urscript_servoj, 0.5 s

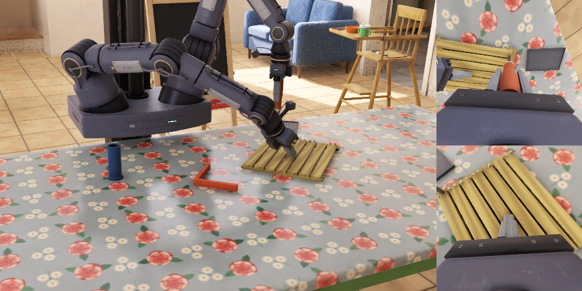R joints -37 94 14 41 12 41 105, 443 376 791, -15 63 -76, 97 24 0, 0. L joints -31 6 -77 123 -12 42 11, 260 423 925, 0 0 -100, -73 68 0, 34. Torso joints 507. Base. Camera 1851 -559 1446, -84 40 -36, 42 91 2
servoj([-0.6478, 1.6460, 0.2368, 0.7111, 0.2050, 0.7165, 1.8289]) # right
rq_move(255) # right
servoj([-0.5450, 0.1112, -1.3368, 2.1423, -0.2078, 0.7359, 0.1837]) # left
rq_move(176) # left
set_torso([0.507])
set_base([0.000, 0.000, 0.0000])

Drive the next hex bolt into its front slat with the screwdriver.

servoj([-0.6501, 1.6539, 0.2321, 0.7051, 0.2021, 0.7196, 1.8320]) # right
servoj([-0.4445, 0.0853, -1.2187, 2.1499, -0.2611, 0.7307, 0.2348]) # left
rq_move(255) # left
set_base([0.000, 0.000, 0.0002])
